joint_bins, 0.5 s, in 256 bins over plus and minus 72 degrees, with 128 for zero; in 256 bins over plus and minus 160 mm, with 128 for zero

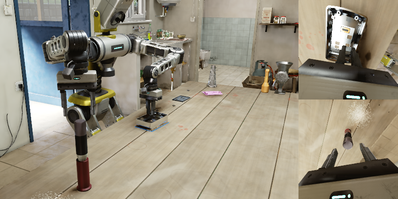R joints 110 70 -97 41 -95 103 21, 396 -653 264, 0 -1 -100, -78 -62 0, 70. L joints 80 10 -100 105 -103 82 -1, 325 -31 61, 1 -1 -100, -99 15 -1, 17. Torso joints 379. Base. Camera 967 -1302 553, -44 85 -29, 89 46 1

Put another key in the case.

128 128 128 128 128 128 128 161 122 131 127 123 128 121 121 16 128 128 128 128
